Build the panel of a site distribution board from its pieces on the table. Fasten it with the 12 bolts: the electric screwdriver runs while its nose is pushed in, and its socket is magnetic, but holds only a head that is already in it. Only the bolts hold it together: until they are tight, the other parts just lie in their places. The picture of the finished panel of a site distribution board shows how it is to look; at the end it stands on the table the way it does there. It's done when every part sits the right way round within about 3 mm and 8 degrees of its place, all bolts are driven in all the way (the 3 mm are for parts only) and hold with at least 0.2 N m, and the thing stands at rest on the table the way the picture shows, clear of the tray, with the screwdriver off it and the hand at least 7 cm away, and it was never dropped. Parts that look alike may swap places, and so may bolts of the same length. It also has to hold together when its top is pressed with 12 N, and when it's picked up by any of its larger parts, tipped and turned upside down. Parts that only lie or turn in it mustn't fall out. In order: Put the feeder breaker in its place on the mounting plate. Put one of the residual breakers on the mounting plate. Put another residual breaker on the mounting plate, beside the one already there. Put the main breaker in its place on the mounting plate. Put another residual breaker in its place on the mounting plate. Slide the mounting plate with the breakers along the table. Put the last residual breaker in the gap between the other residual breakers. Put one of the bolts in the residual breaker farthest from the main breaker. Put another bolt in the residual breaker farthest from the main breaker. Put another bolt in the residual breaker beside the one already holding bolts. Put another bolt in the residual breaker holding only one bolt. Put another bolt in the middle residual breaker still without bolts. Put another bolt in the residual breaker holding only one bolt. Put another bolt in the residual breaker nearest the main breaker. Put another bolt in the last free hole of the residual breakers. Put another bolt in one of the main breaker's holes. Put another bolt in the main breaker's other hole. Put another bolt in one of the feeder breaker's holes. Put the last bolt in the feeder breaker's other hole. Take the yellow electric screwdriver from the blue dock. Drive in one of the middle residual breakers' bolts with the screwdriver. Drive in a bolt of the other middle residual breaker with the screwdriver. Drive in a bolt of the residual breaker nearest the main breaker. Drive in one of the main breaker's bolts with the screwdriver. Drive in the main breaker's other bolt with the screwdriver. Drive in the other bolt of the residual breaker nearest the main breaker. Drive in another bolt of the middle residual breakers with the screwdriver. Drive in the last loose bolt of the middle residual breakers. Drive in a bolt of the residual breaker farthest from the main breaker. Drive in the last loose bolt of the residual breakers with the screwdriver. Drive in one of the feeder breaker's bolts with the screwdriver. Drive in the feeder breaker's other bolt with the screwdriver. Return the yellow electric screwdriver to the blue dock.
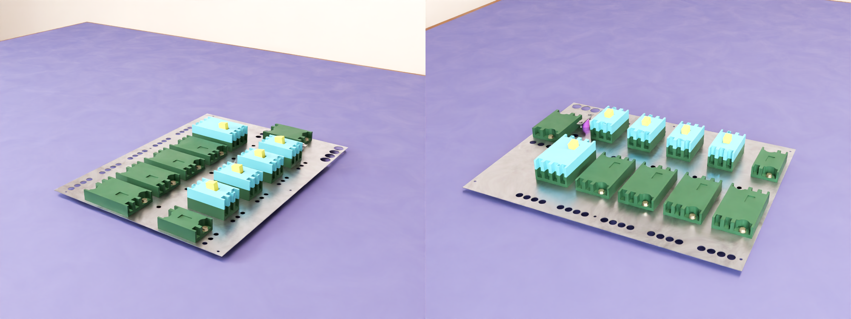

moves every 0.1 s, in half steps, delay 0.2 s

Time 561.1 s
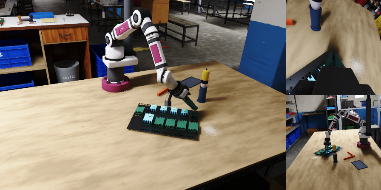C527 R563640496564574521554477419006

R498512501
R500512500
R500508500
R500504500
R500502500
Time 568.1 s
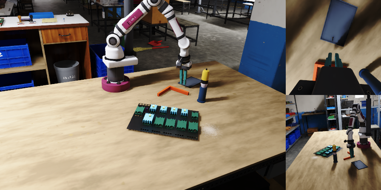C527 R560642575503600507587501451010

R516510528497496503500
R508506512500498500500
hold
hold
R500500500
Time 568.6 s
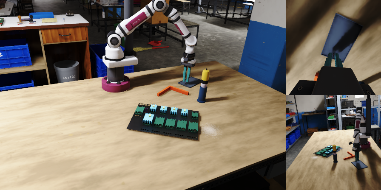C527 R565644585498600500589502455010

hold
hold
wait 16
R500504500
R500510500500498500500
R500514500
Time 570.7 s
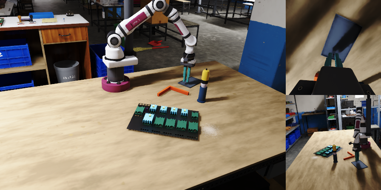C527 R565645585499600501589501455010

R500516500
R500512500
R500506500
hold
hold
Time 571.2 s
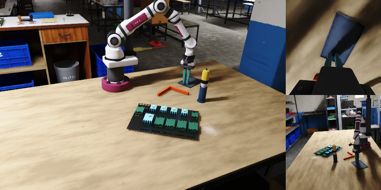C527 R565648585499600501590501455010

hold
hold
R500500500500500500490
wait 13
R500498500
R497492499
R491486492500498500500
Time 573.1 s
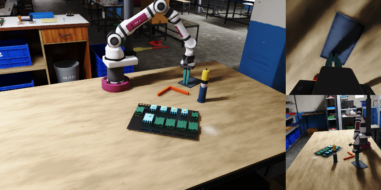C527 R565648585499600501590501455006

R483480480
R470476462501496502500
R456476445499494503500
R446478434499494503500
R441480425499492503500
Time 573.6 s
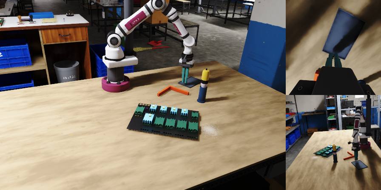C527 R560643578499600501591501458006

R445484419498492501500
R452486415498492501500
R464488411497490503500
R470490407497490503500
R476494403498490501500
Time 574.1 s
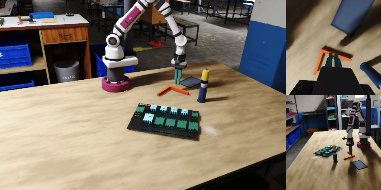C527 R546638557500600502593501464006

R481498401498490501500
R494504401496490501500
R505508401496492501500
R512512405498492501500
R514516411497492499500
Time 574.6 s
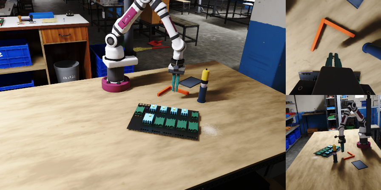C527 R542638531498600502596502473006

R513520426497494499500
R509520446
R506516468497498499500
R502512487
R501506496
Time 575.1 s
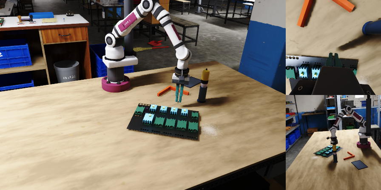C527 R545642512498600502597502478006

hold
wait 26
R499500498
R498502494
R497508491
R497512486
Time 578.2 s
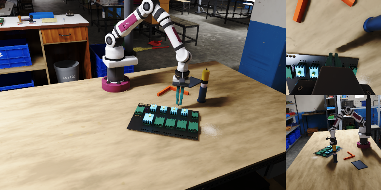C527 R545643511499600501598501478006

R497512486
R496512489
R498510494498500501500
hold
hold
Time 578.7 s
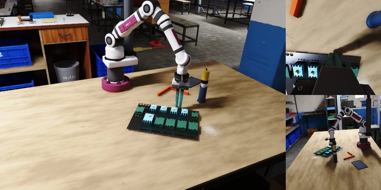C527 R544646508499600501598502478006

R500500500
hold
hold
hold
R500500500500500500514
R500500500500500500504
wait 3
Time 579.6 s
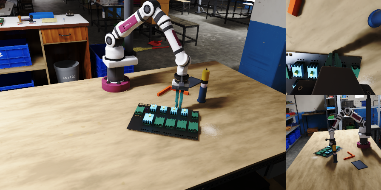C527 R544647508498600500598502478012

hold
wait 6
R500500500496500501500
R500500500489500504500
R501500502477498506500
R503500501465498508500
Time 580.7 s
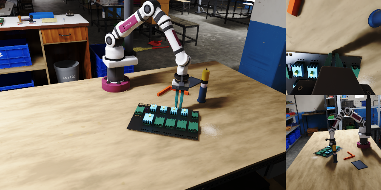C527 R544647508497600496598502478010

R503502501459500510500
R501502502457500510500
R500502500460500507500
R497502499466500505500
R500502500478500503500
